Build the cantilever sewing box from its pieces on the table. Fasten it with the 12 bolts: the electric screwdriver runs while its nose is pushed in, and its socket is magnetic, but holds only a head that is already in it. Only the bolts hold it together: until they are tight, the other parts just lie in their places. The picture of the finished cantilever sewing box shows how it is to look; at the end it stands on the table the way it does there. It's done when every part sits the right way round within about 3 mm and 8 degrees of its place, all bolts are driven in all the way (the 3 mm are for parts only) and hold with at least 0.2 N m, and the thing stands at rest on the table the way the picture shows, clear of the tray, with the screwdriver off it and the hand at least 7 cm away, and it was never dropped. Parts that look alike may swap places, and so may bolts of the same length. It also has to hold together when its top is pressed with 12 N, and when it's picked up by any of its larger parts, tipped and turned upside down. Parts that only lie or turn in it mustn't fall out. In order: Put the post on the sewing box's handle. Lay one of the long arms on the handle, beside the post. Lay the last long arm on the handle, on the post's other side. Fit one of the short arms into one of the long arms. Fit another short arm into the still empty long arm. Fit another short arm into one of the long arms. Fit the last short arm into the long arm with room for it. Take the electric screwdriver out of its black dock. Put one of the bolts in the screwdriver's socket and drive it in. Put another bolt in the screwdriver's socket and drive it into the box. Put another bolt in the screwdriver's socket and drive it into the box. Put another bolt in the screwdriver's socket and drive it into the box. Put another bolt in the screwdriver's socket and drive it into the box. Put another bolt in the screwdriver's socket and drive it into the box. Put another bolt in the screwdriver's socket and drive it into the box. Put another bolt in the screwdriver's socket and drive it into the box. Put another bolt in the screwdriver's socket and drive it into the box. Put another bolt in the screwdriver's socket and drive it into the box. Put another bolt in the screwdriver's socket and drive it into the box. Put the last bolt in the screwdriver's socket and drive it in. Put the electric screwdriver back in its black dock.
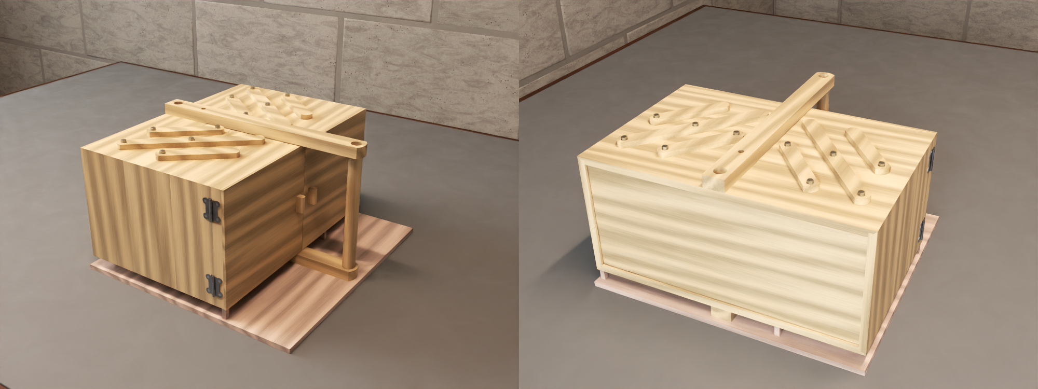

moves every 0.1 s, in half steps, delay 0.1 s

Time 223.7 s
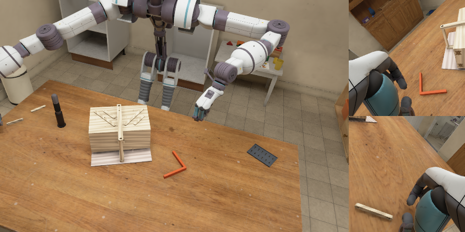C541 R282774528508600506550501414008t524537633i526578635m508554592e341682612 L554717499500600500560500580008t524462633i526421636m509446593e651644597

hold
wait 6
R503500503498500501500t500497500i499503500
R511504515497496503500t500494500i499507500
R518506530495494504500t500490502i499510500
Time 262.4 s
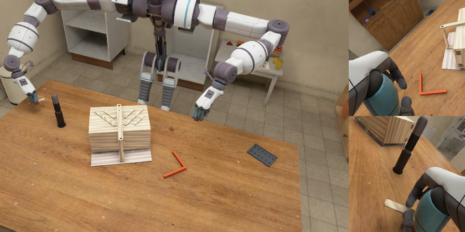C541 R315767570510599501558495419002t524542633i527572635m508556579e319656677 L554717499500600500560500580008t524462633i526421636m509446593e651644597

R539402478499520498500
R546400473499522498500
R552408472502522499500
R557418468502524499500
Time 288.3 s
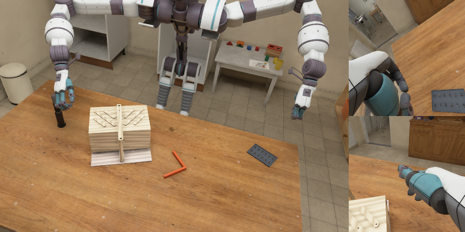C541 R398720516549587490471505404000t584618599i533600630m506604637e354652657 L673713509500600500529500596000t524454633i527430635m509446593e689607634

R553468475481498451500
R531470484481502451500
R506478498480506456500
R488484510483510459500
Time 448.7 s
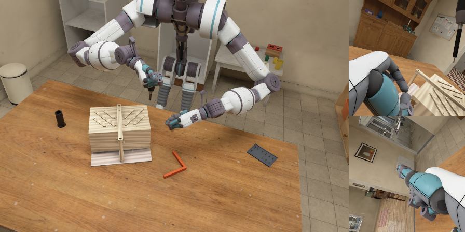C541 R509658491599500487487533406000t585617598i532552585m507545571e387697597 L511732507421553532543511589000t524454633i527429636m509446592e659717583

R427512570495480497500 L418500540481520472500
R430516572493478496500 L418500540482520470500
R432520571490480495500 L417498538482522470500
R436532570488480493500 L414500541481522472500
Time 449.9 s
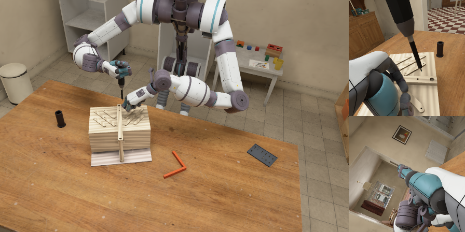C541 R470675538597490523523504403000t585617598i532552585m507545571e376713653 L463735531480595525581502558000t524454633i527429636m509446592e606724545

R463528557484488495500i500501496 L474502512493506492500
R474528539489490497500e518522532
R486526523491494499500
R496522507 L502498499
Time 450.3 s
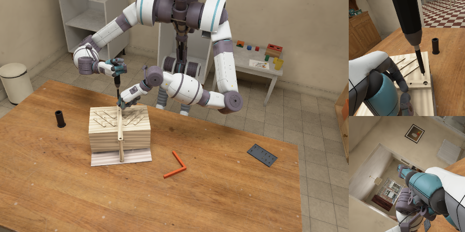C541 R463680549595490530529494405000t585617598i532552584m507545571e381719665 L459735533486597522584500555000t524454633i527429636m509446592e597723541

R501516502
hold
hold
hold
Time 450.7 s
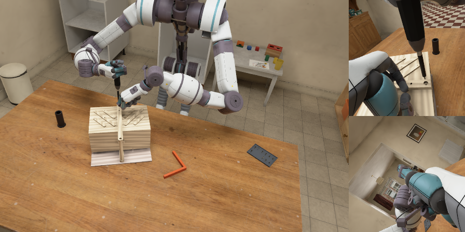C541 R462683550595489531530492405000t585617598i532552584m507545571e383722666 L459735533485597522584500555000t524454633i527429636m509446592e597723541

hold
hold
hold
hold
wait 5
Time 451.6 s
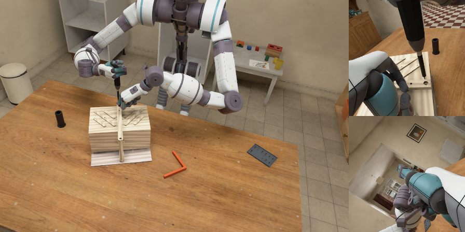C541 R462683550595489531530492405000t585617598i532552584m507545571e383722666 L459735533485597522584500555000t524454633i527429636m509446592e597723541

R500502500
R500504500
R500510500e498498501
R500514500
R501518502
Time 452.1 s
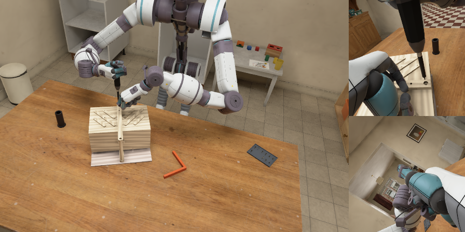C541 R462684550595489531530492405000t585617598i532552584m507545571e383722666 L459735533485597522584500555000t524454633i527429636m509446592e597723541

R501518502
R501518502
R501514502
R501510502
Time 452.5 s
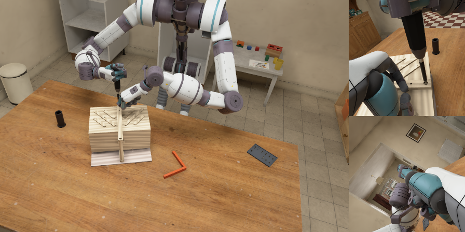C541 R462688550595489531530492405000t585617598i532552584m507545571e384723667 L459735533485597522584500555000t524454633i527429636m509446592e597723541

R500508500
R500506500
R500504500
hold
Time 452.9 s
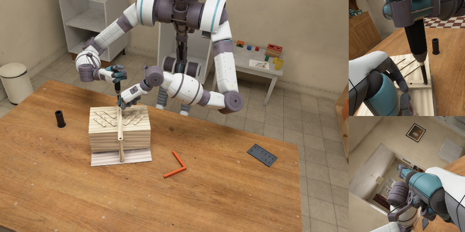C541 R462690550595489531530492405000t585617598i532552584m507545571e385724668 L459735533485597522584500555000t524454633i527429636m509446592e597723541

hold
hold
hold
R500502500
L500500500
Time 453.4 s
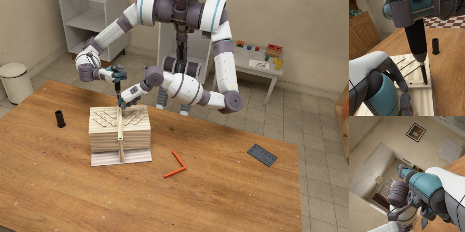C541 R462690550595490531530492405000t585617598i532552584m507545571e385724668 L459735533485597522584500555000t524454633i527429636m509446592e597723541

hold
hold
hold
R501494502
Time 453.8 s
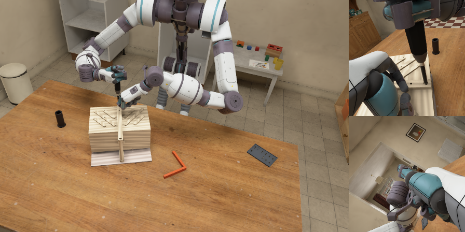C541 R462690550595489531530492405000t585617598i532552584m507545571e385724668 L459735533485597522584500555000t524454633i527429636m509446592e597724541

R501492502
hold
hold
R499500498
R499502498
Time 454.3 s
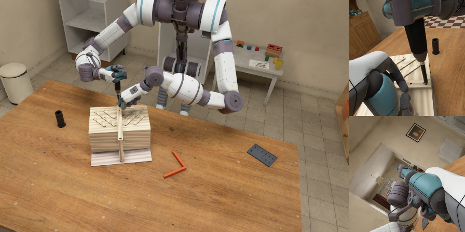C541 R462689550595489531530492405000t585617598i532552584m507545571e385724668 L459735533485597522584500555000t524454633i527429636m509446592e597723541

R500504500
hold
hold
R500500500
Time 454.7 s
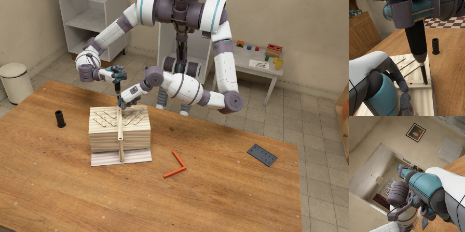C541 R462690550594489531530492405000t585617598i532552584m507545571e385724668 L459735533485597522584500555000t524454633i527429636m509446592e597723541

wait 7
R500502500
R500504500
R502506499
R502506499
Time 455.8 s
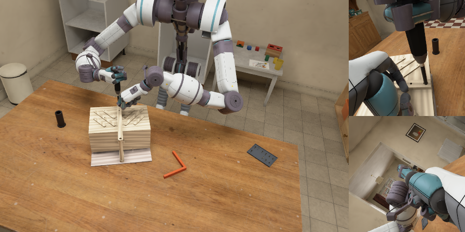C541 R462691550595489531530492405000t585617598i532552584m507545571e385724668 L459735533485597522584500555000t524454633i527429636m509446592e597723541

R501506502
R501504502
R500504500
hold
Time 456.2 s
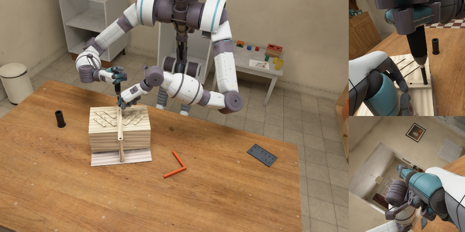C541 R462692550595490531530492405000t585617598i532552584m507545571e386725668 L459735533485597522584500555000t524454633i527429636m509446592e597723541

hold
hold
Re529530499
R500504500
R500506500
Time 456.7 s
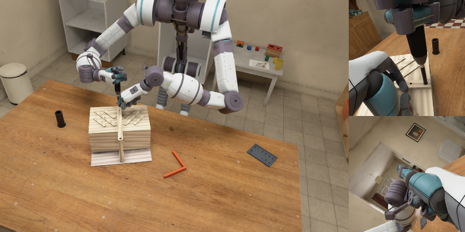C541 R462692550595490531530492405000t585617598i532552584m507545571e387726668 L459735533485597522584500555000t524454633i527429636m509446592e597723541

hold
R498506499
L507498496502498499500
L518496490502492501500
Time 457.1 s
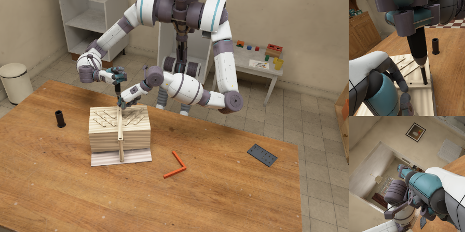C541 R462693550595491531530492405000t585617598i532552584m507545571e389728668 L459735533485597522584500555000t524454633i527429636m509446592e597723542

L540492481503484503500
L561490473504476505500
L578486461506470506500
R502504499 L588486454507466508500
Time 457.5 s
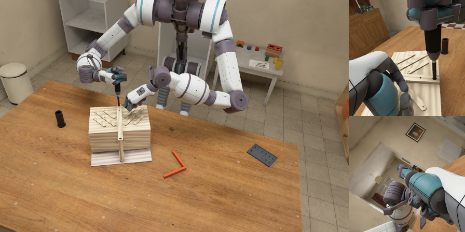C541 R462693550595491531530492405000t585617598i532552584m507545571e389728668 L468733529480596522576501565000t524454633i527429636m509446592e605724544

L594484452508464506500e591488531
L597482454508462506500
L599482455507462504500
L602484458507464502500
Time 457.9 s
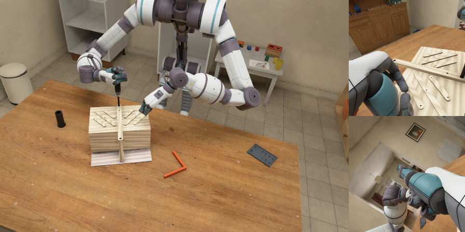C541 R463693550595491531530492405000t585617598i532552584m507545571e389728668 L488729519469593521556500583000t524454633i527429636m509446592e623722551

L603484460506466500500
R499504498 L601484463506466500500
L600488465506466500500e576464531
L601490469506466498500
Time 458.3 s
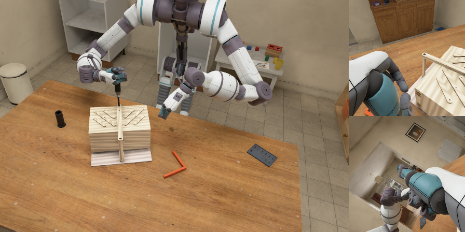C541 R463693550595491531530492405000t585617598i532552584m507545571e389728668 L509726511463591516534497594000t524454633i527429636m509446592e640717559

R498504501 L603496473506466498500
L603498475506468498500
L602504479507468496500
R499504498i501501496 L602502479505468496500
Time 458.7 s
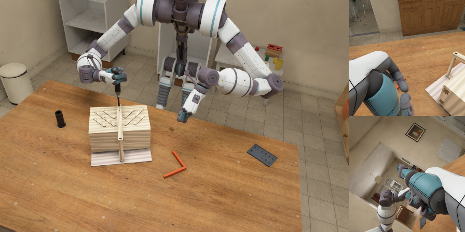C541 R462693550595491531530492405000t585617598i532552584m507545571e389729668 L530725505460591511511492599000t524454633i527429636m509446592e656709567

L603500481505468494500e567436542
R499506498 L604500485505468494500
L605498487505470494500
L605502489506470494500
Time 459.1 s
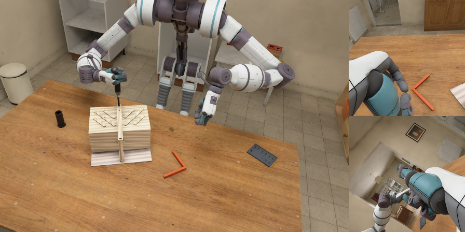C541 R462693550595491531530492405000t585617598i532552584m507545571e389728668 L551725502460592505488489599000t524454633i527429636m509446592e670696576

L605498489504470493500
L604502491504470493500e554392534
L590504493504474493500
R500506500 L570506495503480495500
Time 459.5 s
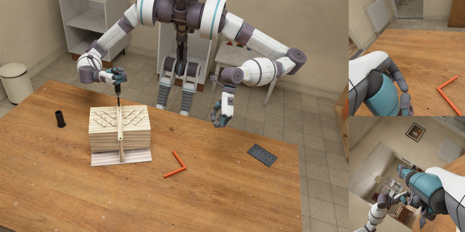C541 R463694550595491531530492405000t585617598i532552584m507545571e389729668 L573725499463593500467487593000t524454633i527429636m509446592e682677585

L558506497503484495500
R498504499 L554508498503486495500
L547508498503488495500e501336477
R498504499 L539508498501490496500
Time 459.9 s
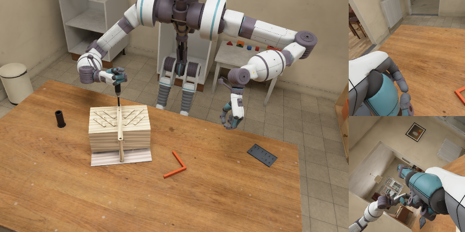C541 R463694550595491531530492405000t585617598i532552584m507545571e389729668 L586727499466594498456487589000t524454633i527429636m509446592e687652586

L541510498501488496500
L542510500501490496500
R502504499 L542508500501490498500
L554514500503486495500
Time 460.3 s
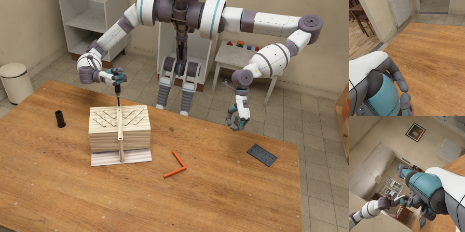C541 R462694550595491531530492405000t585617598i532552584m507545571e390728668 L594729499469595496449487585000t524454633i527429636m509446592e685629583

L575528504504480493500
L590540508503476491500
L595548509501476491500
Ri500501496 L591556512501478491500
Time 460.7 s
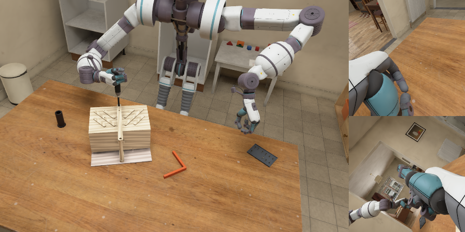C541 R462694550595491531531492405000t585617598i532552584m507545570e390728668 L610735500474596493437488577000t524454633i527429636m509446592e684619584

L589560510501478491500
L585562512501478489500e501514498
L581564513501478489500
L579566513503478489500
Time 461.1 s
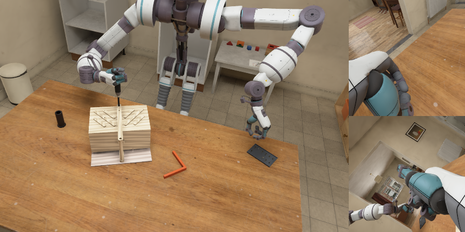C541 R463694550595491531530492405000t585617598i532552584m507545571e390729668 L629747502481598491425492566000t524454633i527429636m509446592e684619585

L581562513501480489500
R500506500 L582566515501480489500
L581568513501480489500
L577568512500480487500
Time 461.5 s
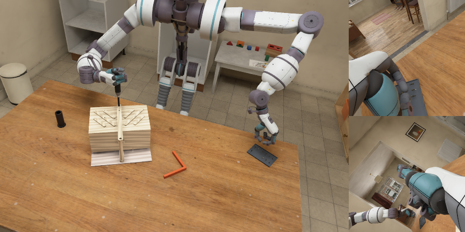C541 R463694550595491531530492405000t585617598i532552584m507545571e390729668 L646761505489599489416496554000t524454633i527429636m509446592e685625585

L574568511500482487500
L564560510501484489500
L549552510500488494500
R498504499 L531536507499492496500
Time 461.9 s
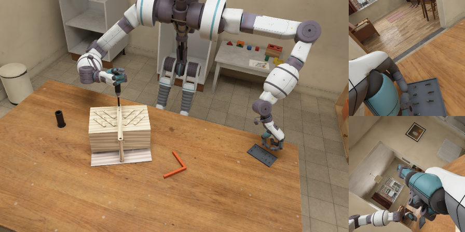C541 R463694550595491531530492405000t585617598i532552584m507545571e390729668 L661774507497599489410502543000t524454633i527429636m509446592e687636586

L516524504499496496500
L504512499
hold
hold
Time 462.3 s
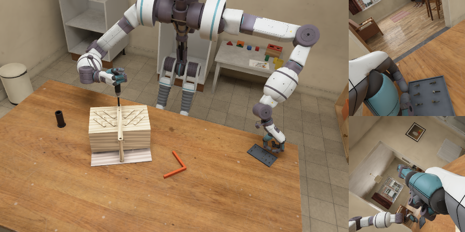C541 R462694550595491531530492405000t585617598i532552584m507545571e390729668 L664778508499599489409504541000t524454633i527429636m509446592e687642586

hold
hold
hold
L500500500
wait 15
L499502498500504500500
L498502499500508500500
L498506494500516500500
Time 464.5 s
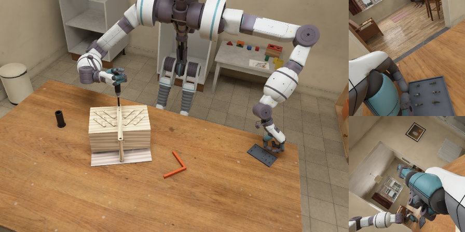C541 R462694550595491531530492405000t585617598i532552584m507545571e390729668 L664778507499599489409504542000t524454633i527429636m509446592e687642586

L498508492500524500500
L499510490500532500500
L499510490500538500500
L501512489500538500500
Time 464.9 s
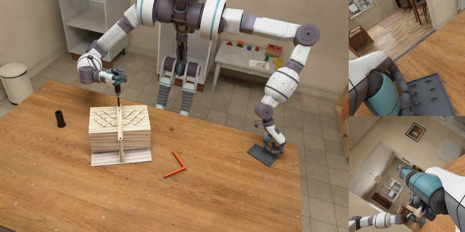C541 R462694550595491531530492405000t585617598i532552584m507545571e390729668 L664780506497599489417504556000t524454633i527429636m509446592e687640586

L501514489500534500500
L501514491501528502500
L500514494501520502500
L501512496498512501500
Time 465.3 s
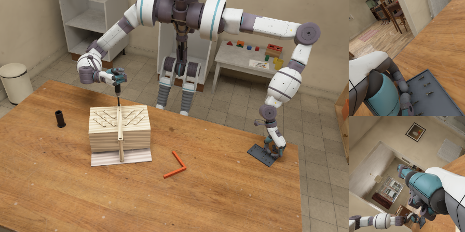C541 R462694550595491531530492405000t585617598i532552584m507545571e390729668 L664783504495599491433503574000t524454633i527429636m509446592e687638586

L498512499
L498510499
L499506498
hold
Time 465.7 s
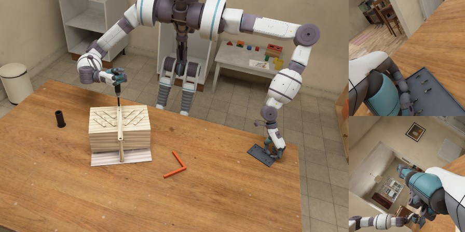C541 R462694550595491531530492405000t585617598i532552584m507545571e390729668 L664785504494599490437504578000t524454633i527430636m509446592e687640586

L500504500
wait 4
Lt499500501
Lt499498501i500503500
Lt500496500i501505500
L500506500
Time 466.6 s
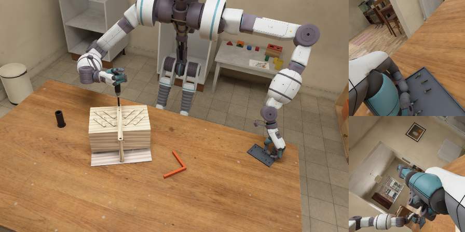C541 R462694550595491531530492405000t585617598i532552584m507545571e390729668 L663785503494599490437504578000t524453633i527431635m509446592e687640586

Lt500499500i500501500
Lt500499499i500502499m500500499
Lt500497498i500503498m500500496
L500504500t501497499
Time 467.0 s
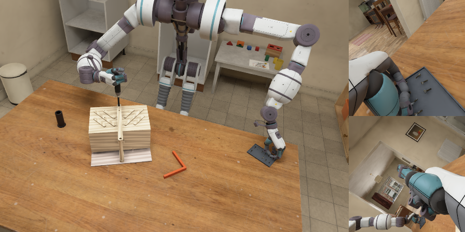C541 R462694550595491531530492405000t585617598i532552584m507545571e390729668 L664785503494599490437504578000t524451632i528434635m509446592e687640586

L500500500t500498499m500500496
L500494500m500500496
L498488499m500500496
L498482499t501498499m500500496
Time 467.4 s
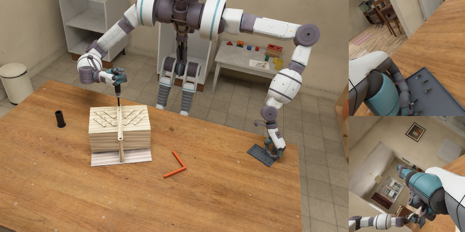C541 R462694550595491531530492405000t585617598i532552584m507545571e390729668 L664784504494599490437504578000t524450632i528434635m509446586e687640586

L498478499m500500496
L500480500m500500496
L500490500m500500497
Lm500499497
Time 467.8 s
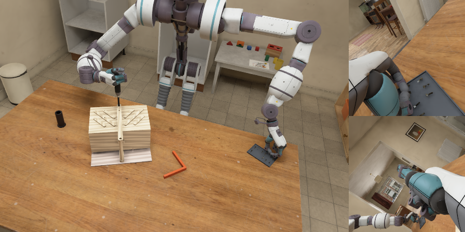C541 R462694550595491531530492405000t585617598i532552584m507545571e390729668 L663780504494599490437504578000t524450632i528434635m509446581e687635586

hold
Lm500499498
hold
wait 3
L495500497502500501500t500497499
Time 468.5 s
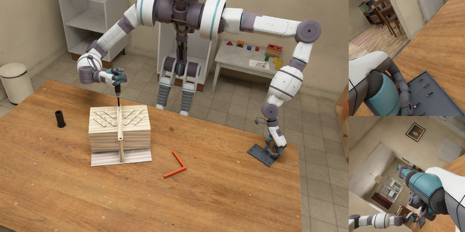C541 R462694550595491531530492405000t585617598i532552584m507545571e390729668 L663780503494599490437504578000t524450632i528434635m509444578e687635585

L484502495503500503500
R500502500 L466504492503500510500
R500496500 L446506487504498513500
R501490498 L428506482508498519500
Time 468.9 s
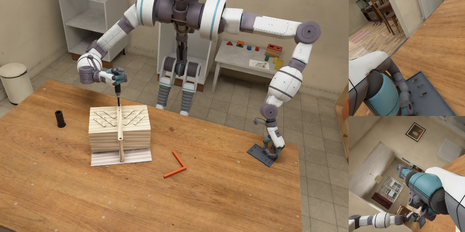C541 R463694550595491531530492405000t585617598i532552584m507545571e390729668 L659781502490599492437500578000t524450632i528434635m509444578e687636586

R506482494501498498500 L412502479510500524500
R524474489501496498500 L406498479511502528500
R544470480500494500500 L404498481511502528500
R564474470500492500500e508508437 L403498484511504530500
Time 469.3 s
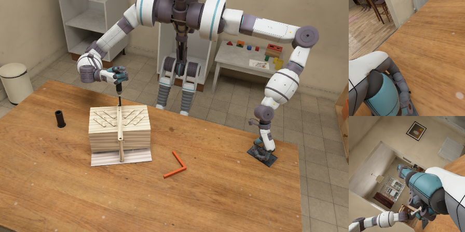C541 R465690548594489533532492406000t585617598i532552584m507545570e389729665 L640781498473596499438484577000t524450632i528434635m509444578e687644586

R578478461500490500500 L402492482510506533500
R588480454498488501500 L406486481509506535500
R592482451499488502500e526512400 L407484483507508536500
R592480451499488502500 L411478481503508537500
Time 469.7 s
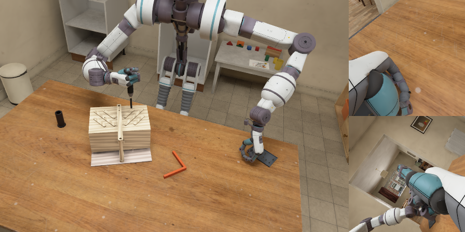C541 R482686541591489541540492409000t585617598i532552584m507545570e393732649 L619779495452588507447465577000t524450632i528434635m509444578e687654588

R592480451499488502500 L413474483503510539500
R594482450499488502500 L418472483502510539500
R595482450499488502500e543498401 L419468481499510538500
R595484450501488502500 L426468483497510539500
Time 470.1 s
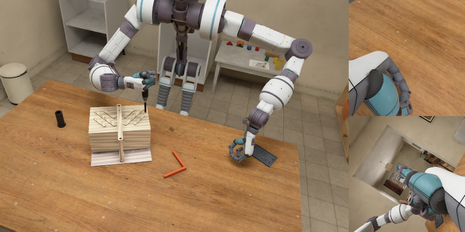C541 R500682531586489550549492413000t585617598i532552584m507545570e401734628 L600773492432572512464452580000t524450632i528434635m509444578e686663587

R596482452499488502500 L428466484495510539500
R599484453499490502500 L435466485493508538500e492550509
R599482455499490502500 L439462485491508538500
R597484456499488502500e561482412 L445462490488506537500
